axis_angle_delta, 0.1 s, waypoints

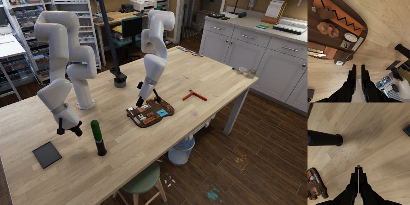R 352 -496 83, 40 21 -89, -55 -72 -42, 2. L 425 -121 138, -15 -43 -89, 47 -82 32, 11. Camera 1099 -630 826, -57 53 -63, 66 75 2

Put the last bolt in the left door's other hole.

right position: 0.4 1.6 0.3; rotation: -0.26 -0.24 0.94 14.9; gripper: 0.0
left position: 0.7 -1.4 0.6; rotation: -0.24 0.55 0.80 13.6
